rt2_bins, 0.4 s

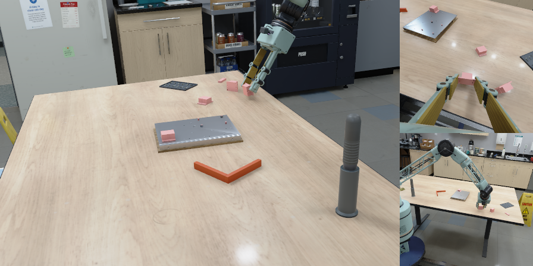R -417 -760 59, 44 -37 -82, -64 -77 0, 52. Base. Camera 1176 -189 550, -82 -42 -38, -43 90 -6

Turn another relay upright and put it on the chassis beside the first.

0 127 129 114 114 111 129 194 128 128 128
